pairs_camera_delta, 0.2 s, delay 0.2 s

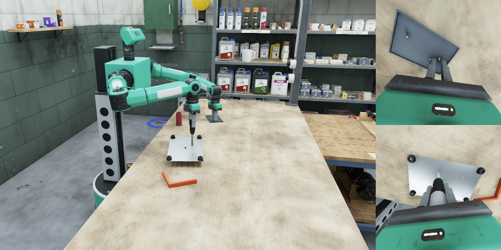R 24 -6 1605, 0 94 34, 32 32 -89, 31. L 191 -47 2141, -1 94 35, 49 31 -81, 14. Base. Camera 720, 0 -94 -35

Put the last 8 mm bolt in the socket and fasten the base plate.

R: position x=+0 y=+5 z=+2 rotation rx=+0.0 ry=-0.1 rz=+0.1 grip=-10 | L: position x=+1 y=+5 z=+1 rotation rx=+0.1 ry=-6.5 rz=-2.4 grip=-5 | base forward=+0 left=+0 turn_left=+0.0
